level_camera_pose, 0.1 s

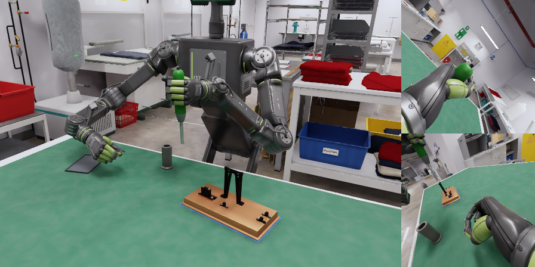R -270 479 1034, 84 53 12, 20 -9 -97, 0, tips 17 39 106, 19 52 108, 7 44 71, -10 41 63, -22 39 57. L -121 199 914, -98 -6 -17, -18 13 98, 0, tips 35 -63 103, 20 -36 70, 6 -35 69, -9 -31 65, -21 -30 63. Base. Camera 562, 0 36 93, 100 -1 0
R433620509584553512520491403000t500500500i500500500m500500500r500500500l500500500 L470550479402494483482513598000t500500500i500500500m500500500r500500500l500500500 B500500500

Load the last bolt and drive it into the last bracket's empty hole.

R440617507591540513517491402000t499501500i500499499r500500499 L462545486401494488488513598000t499498498i500492486m499488490r499487489l501490485
